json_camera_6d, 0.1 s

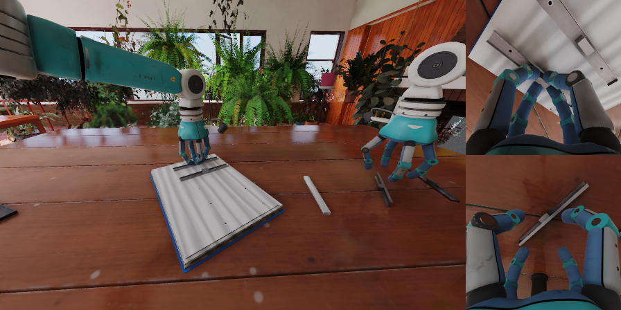R 373 34 370, 0 91 42, 86 21 -47, 62, tips 0 -38 123, 37 0 123, 0 38 123, -37 0 123. L -112 16 481, 0 90 43, 55 35 -76, 6, tips 0 9 122, 15 0 125, 0 -10 123, -15 0 124. Base. Head 3 25. Camera 248, 0 -91 -42
{"right": {"position": [0.373, 0.034, 0.370], "rotation": [0.518, -0.362, 0.775, 0.856, 0.214, -0.471], "gripper": 0.062, "thumb": [0.000, -0.038, 0.123], "index": [0.037, 0.000, 0.123], "middle": [0.000, 0.038, 0.123], "ring": [-0.037, 0.000, 0.123]}, "left": {"position": [-0.112, 0.016, 0.481], "rotation": [0.835, -0.235, 0.497, 0.550, 0.355, -0.756], "gripper": 0.006, "thumb": [0.000, 0.009, 0.122], "index": [0.015, 0.000, 0.125], "middle": [0.000, -0.010, 0.123], "ring": [-0.015, 0.000, 0.124]}, "base": [0.000, 0.000, 0.000], "head": [0.059, 0.437]}

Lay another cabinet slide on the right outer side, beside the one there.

{"right": {"position": [0.373, 0.034, 0.370], "rotation": [0.518, -0.362, 0.775, 0.855, 0.214, -0.471], "gripper": 0.062, "thumb": [0.000, -0.038, 0.123], "index": [0.038, 0.000, 0.123], "middle": [0.000, 0.038, 0.123], "ring": [-0.037, 0.000, 0.123]}, "left": {"position": [-0.112, 0.016, 0.482], "rotation": [0.835, -0.235, 0.497, 0.550, 0.355, -0.757], "gripper": 0.019, "thumb": [0.000, 0.017, 0.122], "index": [0.022, 0.000, 0.124], "middle": [0.000, -0.019, 0.123], "ring": [-0.022, 0.000, 0.123]}, "base": [0.000, 0.000, 0.000], "head": [0.058, 0.437]}
